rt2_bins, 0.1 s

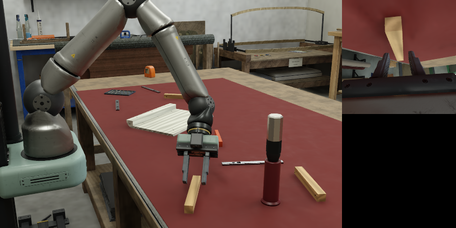R 381 -317 41, -37 -61 -70, 86 -52 0, 38. Base. Camera -9 -1198 496, 34 90 -28, 94 -35 -2

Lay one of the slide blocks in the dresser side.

0 128 129 123 128 128 128 166 128 128 128
